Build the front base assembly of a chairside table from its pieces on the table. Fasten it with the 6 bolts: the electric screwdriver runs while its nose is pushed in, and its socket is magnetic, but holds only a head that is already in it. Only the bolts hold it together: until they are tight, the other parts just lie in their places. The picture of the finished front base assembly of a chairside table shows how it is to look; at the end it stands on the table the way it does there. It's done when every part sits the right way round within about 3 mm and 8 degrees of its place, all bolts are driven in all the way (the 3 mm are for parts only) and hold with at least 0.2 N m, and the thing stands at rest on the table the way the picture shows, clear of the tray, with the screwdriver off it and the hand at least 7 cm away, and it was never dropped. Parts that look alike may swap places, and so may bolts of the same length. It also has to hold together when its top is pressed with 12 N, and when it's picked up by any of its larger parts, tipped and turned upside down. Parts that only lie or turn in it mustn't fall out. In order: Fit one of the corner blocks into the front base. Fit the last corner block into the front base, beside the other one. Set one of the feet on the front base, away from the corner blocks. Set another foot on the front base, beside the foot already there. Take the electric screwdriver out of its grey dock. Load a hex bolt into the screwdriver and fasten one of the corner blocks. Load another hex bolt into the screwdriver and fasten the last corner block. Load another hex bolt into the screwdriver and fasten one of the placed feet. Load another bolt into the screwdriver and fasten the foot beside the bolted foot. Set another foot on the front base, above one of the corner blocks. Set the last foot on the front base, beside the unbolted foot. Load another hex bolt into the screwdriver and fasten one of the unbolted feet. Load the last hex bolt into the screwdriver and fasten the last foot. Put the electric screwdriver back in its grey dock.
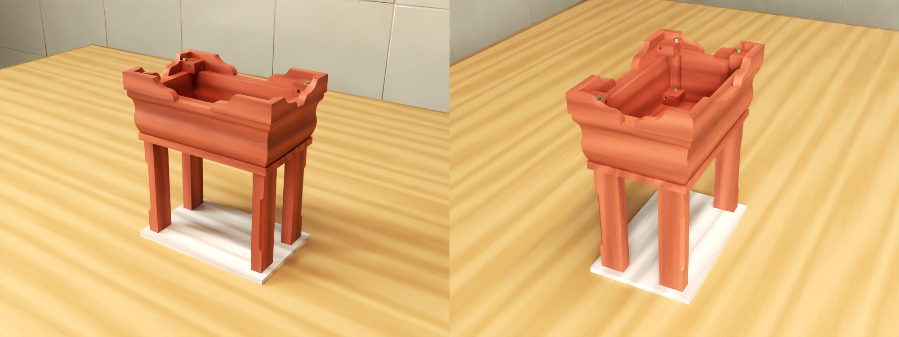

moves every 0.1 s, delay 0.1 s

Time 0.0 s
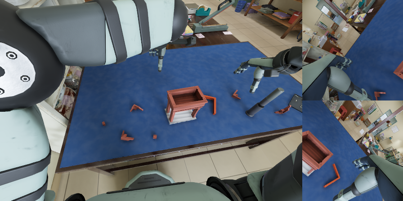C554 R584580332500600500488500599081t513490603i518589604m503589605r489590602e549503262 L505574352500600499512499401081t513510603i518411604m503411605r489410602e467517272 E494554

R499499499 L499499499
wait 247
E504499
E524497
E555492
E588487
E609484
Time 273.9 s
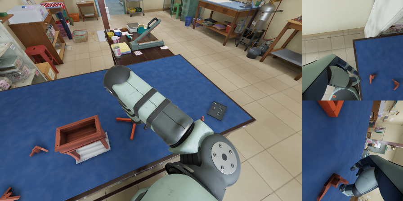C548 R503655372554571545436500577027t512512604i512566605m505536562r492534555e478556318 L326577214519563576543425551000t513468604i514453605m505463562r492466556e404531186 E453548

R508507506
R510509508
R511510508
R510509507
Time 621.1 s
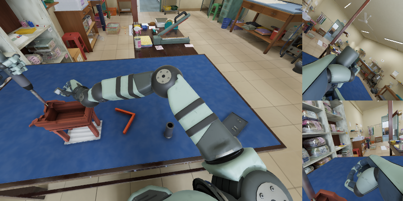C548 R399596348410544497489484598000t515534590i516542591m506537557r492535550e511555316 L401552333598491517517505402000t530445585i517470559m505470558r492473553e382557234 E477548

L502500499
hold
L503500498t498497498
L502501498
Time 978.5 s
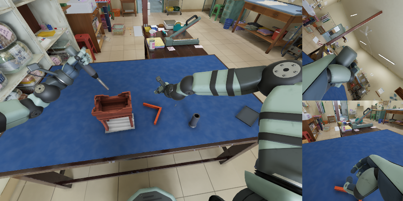C548 R508617373431567527550517585005t514527591i515552592m506537561r492533555e575545306 L440554356591463521522500403000t529445586i517467556m505468556r492470550e386553262 E492548

R542509490487512494500 L454492492497496515500
R540510490488513495500 L454495493496496515500
R538509491488513495500 L456496493496496515500m499494492
R537509492488513494500 L460497494497496513500
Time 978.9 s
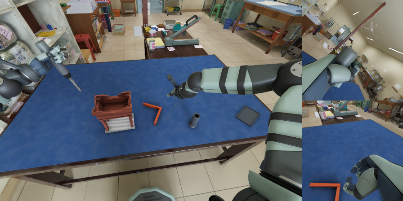C548 R526622369442577525566527570005t514527591i515552592m506537562r492534555e580542303 L419552353595484528528500404000t529445586i517467556m505468556r492470550e382549248 E492548

R536509492489513494500 L467497495498497510500r499491495
R535511490490514495500 L476498497499499506500
R534512490490515495500e500505503 L486498498500500503500
R533512491490515495500 L495498498500500502500
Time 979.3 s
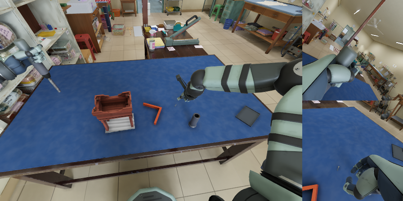C548 R542627366453586523581531549005t514527591i515552592m506537562r492534555e581541302 L405552352595496531531501405000t529445586i517467556m504468556r492470551e381548244 E492548

R533512491491515495500
R532511491492515495500 Lm501494492
R531511490492515495500
R531511490492515495500
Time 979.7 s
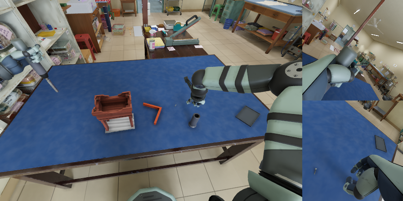C548 R556633362465592520592530524005t514527591i515552592m506537562r492534555e580543303 L405552352595497531531501405000t529445586i517467556m505468556r492470551e381548243 E492548

R531512490493516495500 Lr500492494
R529513489494516495500
R528512489494516495500e491507508
R529512490494517495500 Lt499499499
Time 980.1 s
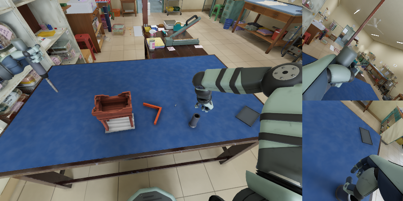C548 R570638358477596517597524498005t514527591i515552592m506537562r492534555e579546305 L405552352595497531531501405000t529445586i517467556m505468556r492470551e381548243 E492548

R530512491495517495500
R530513490495516495500e490512508
R530513490496516495500e487510508
R531512489497517494500
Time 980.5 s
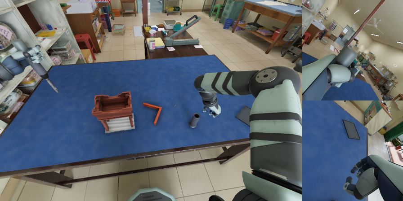C548 R583644354488598513595515472005t514527591i515552592m506537562r492534555e575550308 L405552352595497531531501405000t529445585i517467556m505468556r492470551e381548243 E492548

R532513488497517494500e492517508
R534515488497517494500 Lm499493492
R535514489497516495500
R536514489498514495500
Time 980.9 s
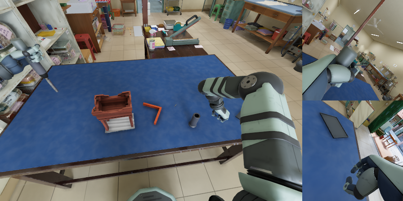C548 R598650350500599510585505448005t514527591i515552592m506537562r492534555e573556311 L405552352595497531531501405000t529445585i517467556m504468556r492470551e381548243 E492548

R533512489499511496500 Lr499492494
R525508491500506498500
R516504494500503499500 Lm500493492
R508501496
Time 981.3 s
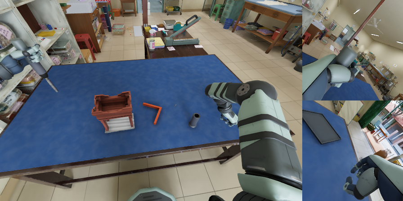C548 R610655346506599508577501436005t514527591i515552592m506537562r492534555e575564312 L405552352595497531531501405000t529445585i517467556m504468555r492470550e381548243 E492548

hold
Lm501493492
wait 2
B501501501
B506508509
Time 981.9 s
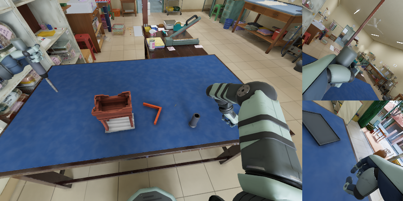C548 R611655346507599508577500436005t514527591i515552592m506537562r492534555e576565312 L405552352595497531531501405000t529445585i517467556m505468555r492470550e381548243 E492548

B514520523
B522532537
Lm500493492 B528541547
B531545551
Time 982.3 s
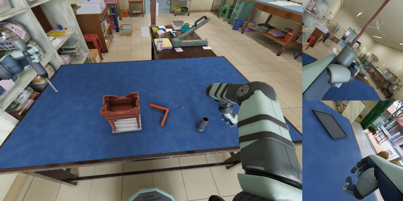C548 R610656347506599508577501436005t514527591i515552592m506537562r492534555e573565313 L404551352595498531532502405000t529445585i517467556m505468555r492470550e378548245 E492548

B530544550
Li501494493 B526538544
B520529533
B511517519
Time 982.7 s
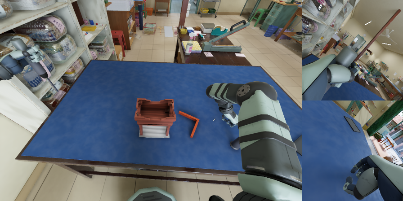C548 R612655346507599508577500436005t514527591i515552592m506537562r492534555e578565311 L405552351595497531531501405000t529445585i517467556m505468555r492470550e382548242 E492548

Lm499493492
hold
Lt500498499
hold
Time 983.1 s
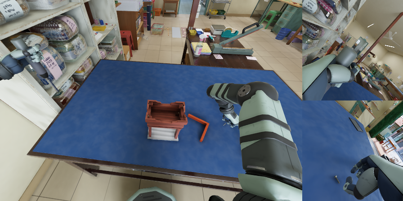C548 R612655346507599508576500436005t514527591i515552592m506537562r492534555e577565312 L406551351595497531531501405000t529445585i517467556m504468555r492470550e381548243 E492548

hold
Li501494492
R500499498
Lm501493492
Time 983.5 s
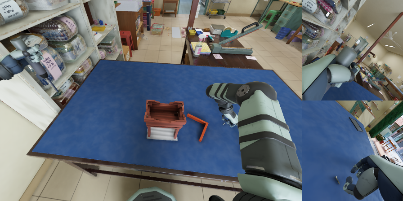C548 R611655346507599508577500436005t514527591i515552592m506537562r492534555e576565312 L405552352595497531531501405000t529445585i517467556m504468555r492470550e381548243 E492548

hold
hold
Lr499491494
Lt499499499 E497500
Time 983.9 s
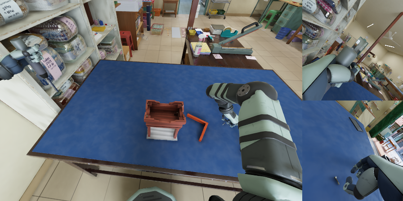C548 R611655346507599508577500436005t514527591i515552592m506537562r492534555e576565312 L405551352595497531531501405000t529445585i517467556m505468555r492470550e380548243 E492548

E479500
Lm500493493 E448500
E415500
E393500
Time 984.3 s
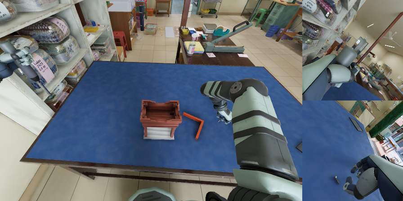C548 R601655355506599509582500442005t514527591i515552592m506537562r492534555e569565318 L395552343592497539539501408000t529445585i517467556m505468555r492470550e380548233 E487548

E387500
E400500
E430500
hold
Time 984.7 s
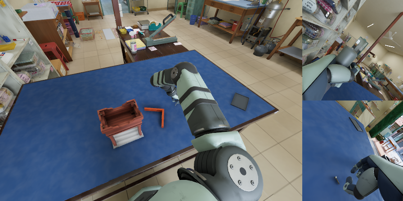C548 R535655387501599510599500485005t514527591i515552592m506537562r492534555e523565340 L356552284565497576576501435000t529445585i517467556m505468556r492470551e392548179 E461548

hold
hold
Lm499493492
hold
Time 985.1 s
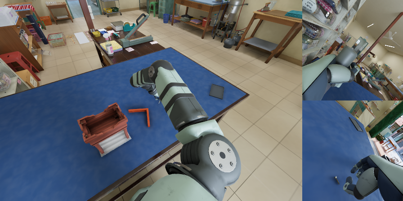C548 R515655390500599510600500498005t514527591i515552592m506537562r492534555e508565342 L350552265554497584584501446000t529445585i517467556m505468556r492470551e399548166 E453548

hold
hold
Li500494492
Lt499499500
Lr500491494
Lm501493492
Li501494492
hold
hold
hold
Lt500498499
hold
hold
Lr499491494
hold
hold
Lt499498498
hold
Li501494492
hold
Lm499494492
hold
Lt499499499
hold
hold
Lr499491494
Lt500499500m500493492
hold
Lm501493492
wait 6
Li501494491
hold
hold
hold
hold
hold
Lt499498499m499493492
Li501494492
hold
hold
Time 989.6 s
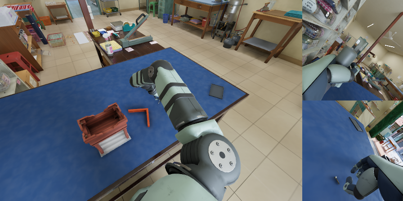C548 R515655390500599510600500498005t514527591i515552592m506537562r492534555e508565342 L350552265554497584584501446000t529445586i517467556m504468555r492470551e399548166 E453548

R502499500 Lt499498498m500493492
R503498501
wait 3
Lm501493492
hold
hold
Lt500499500
hold
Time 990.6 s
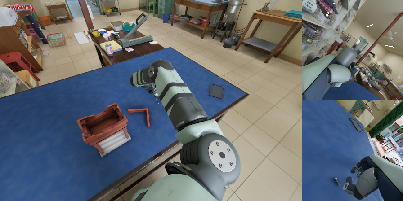C548 R515655391500599510600500498005t514527591i515552592m506537562r492534555e509565342 L350552265554497584584501446000t529445586i517467556m504468555r492470551e399548166 E453548

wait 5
Lm499493492
hold
hold
hold
Li500494492
hold
Lt499498498
Lm501493493
hold
hold
hold
hold
Lt500499500
Li501494492
hold
R501502499 Lm500493492
R500505500 Lt499499499
R498509501501501500500
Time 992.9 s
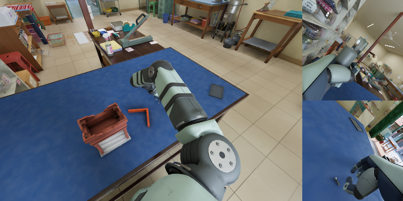C548 R515655391500599510600500498005t514527591i515552592m506537562r492534555e508565342 L350552265554497584584501446000t529445586i517467556m505468556r492470551e399548166 E453548

R497511502
R497512502 Li501494493
R498511502500501500500
R499510501 Lm499493492
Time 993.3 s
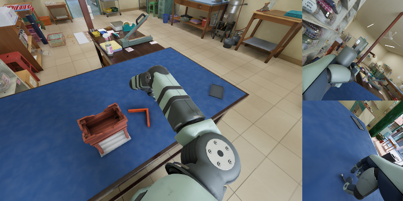C548 R513660392500599511600500497005t514527591i515552592m506537562r492534555e506570341 L350552265554497584584501446000t529445585i517467556m505468556r492470551e399548166 E453548

R500509500
R501508500
R501506499
R501505499 Lm500493492
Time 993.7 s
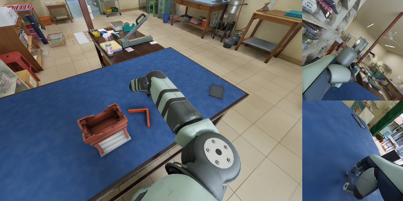C548 R513665392501599511600500496005t514527591i515552592m506537562r492534555e504575341 L350552265554497584584501446000t529445585i517467556m504468556r492470551e399548166 E453548

R501504500
R501503499
hold
R502501499500500501500t500503500i500497500 Li501494492m501493492
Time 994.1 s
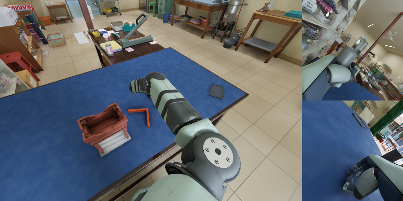C548 R513666392501599511600500496005t514527590i515552592m506537562r492534555e503577341 L350552265554497584584501446000t529445585i517467556m504468556r492470551e399548166 E453548

Rt500505500i500495500 Lt500498500
hold
R501501499t500503500i500495500
Rt500502500i500495500
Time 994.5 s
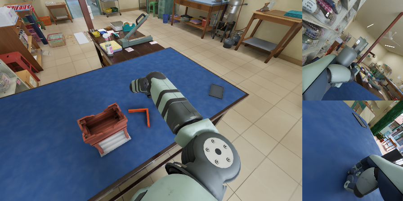C548 R513666392500599511600501496000t514532590i515548591m506537562r492534555e504576341 L350552265554497584584501446000t529445586i517467556m505468556r492470551e399548166 E453548

Rt500503500 Lt499498498
Rt500498500i500500501
Rt500501499i500498499
Rt501502498i501497498m500500498r500500498
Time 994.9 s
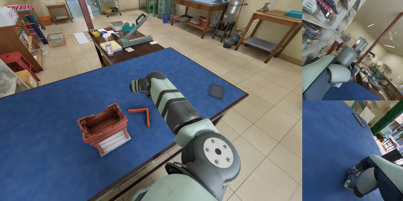C548 R513666393500599512600501496000t514532590i516545592m506537562r492534555e504576341 L350552265554497584584501446000t529445586i517467556m505468556r492470551e399548166 E453548

Rt501504498m500500497
Rr500500497
Rm500500497
Rr500500498 Lm499493492
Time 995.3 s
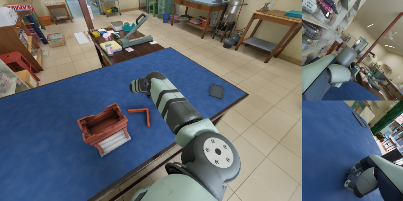C548 R513666392500599511600501496000t515533589i516544591m506537559r492534553e504577341 L350552265554497584584501446000t529445585i517467556m505468556r492470551e399548166 E453548

Rm500500497r500500498 Lt499499499
Rt500502499r500500498
Rt500502500r500501498
hold
Ri500498500
hold
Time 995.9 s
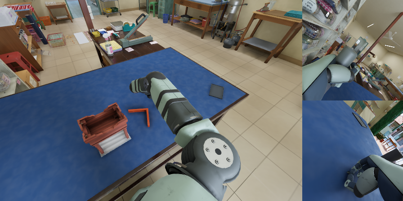C548 R513666392500599511600501496000t515533590i516544591m506537556r492535550e504576341 L350552265554497584584501446000t529445585i517467556m504468556r492470551e399548166 E453548

Lm501493492
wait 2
Ri500499499
Rm500500501
hold
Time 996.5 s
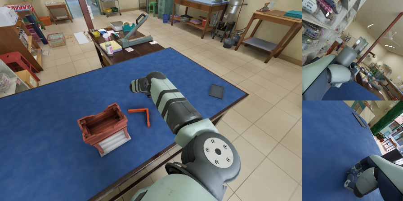C548 R513666392500599511600501496000t515533590i516544591m506537555r492535549e504576341 L350552265554497584584501446000t529445585i517467556m505468556r492470551e399548166 E453548

hold
R502500500
R502496501500499500500
R502490502500498499500
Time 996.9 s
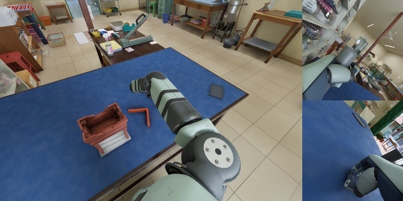C548 R513666392500599511600501496000t515533590i516544591m506537556r492535549e504576341 L350552265554497584584501446000t529445585i517467556m505468556r492470551e399548166 E453548

R502482504500496497500
R502477505499493496500i500498499r500500501 Lm499493492
R502474506498490495500
R502472507498488493500
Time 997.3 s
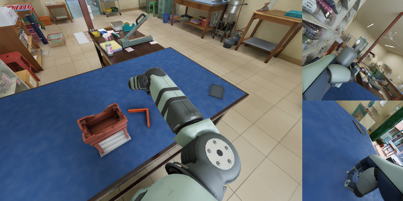C548 R513658394504599510600496505000t515533590i516544591m506537556r492535550e503572340 L350552265554497584584501446000t529445585i517467556m504468556r492470551e399548166 E453548

R503471508498486492500
R504471509498485491500
R504470509498485491500
R503470509498484491500
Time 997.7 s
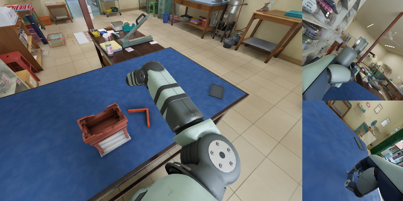C548 R514645398514599509595484526000t515533590i516544591m506537556r492535550e501564338 L350552265554497584584501446000t529445585i517467556m504468556r492470551e399548166 E453548

R503472508498484491500 Lm501493492
R503473507498485491500
R502472507498485491500
R502473507498485491500
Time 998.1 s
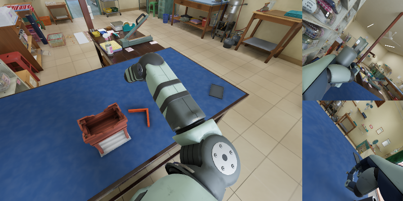C548 R515632402526596511583472548000t515533590i516544591m506537556r492535550e500556336 L350552265554497584584501446000t529445585i517467556m505468556r492470551e399548166 E453548

R502473507498485491500
R502473507498485491500t499502499
R502473508498485491500 Lt500499500
R502473508498485491500
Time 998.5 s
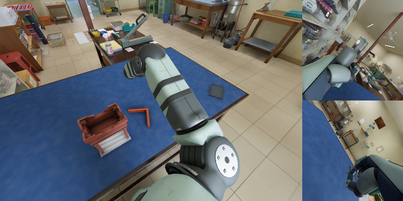C548 R516620406536592515565463567000t515533590i516544591m506537556r492535550e500547332 L350552265554497584584501446000t529445585i517467556m505468556r492470551e399548166 E453548

R504473508498485491500
R504473509498484492500
R503473508498484492500
R503472507498485491500
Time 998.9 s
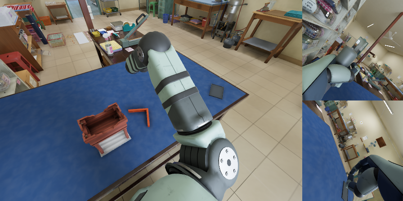C548 R517608410544587522541458581000t514533590i516544591m506537556r492535550e502538328 L350552265554497584584501446000t529445586i517467556m505468556r492470551e399548166 E453548

R503471508498485491500 Lt499498498i500494491m499493492
R504470509498485491500
R504469509498486492500
R504470508498488494500t501501499
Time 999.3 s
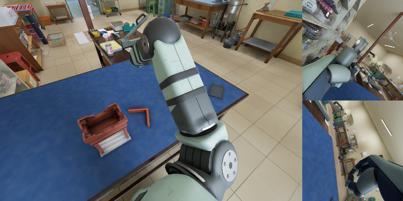C548 R518595414550581531516457589000t514533590i516544591m506537556r492535550e506530324 L350552265554497584584501446000t529445585i517467556m504468555r492470551e399548166 E453548

R504476506499492496500
R503482504499496498500
R502490502 Li501494492m501493492
hold
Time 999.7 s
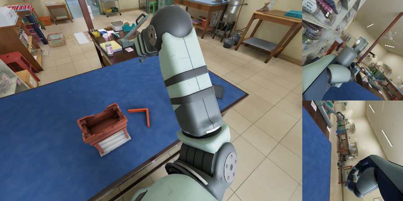C548 R518585417551579534504458591000t515533590i516544591m506537556r492535550e510524320 L350552265554497584584501446000t529445585i516467556m504468555r492470551e399548166 E453548

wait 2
Lt500499500
Li501494492
B496495494
B488484481
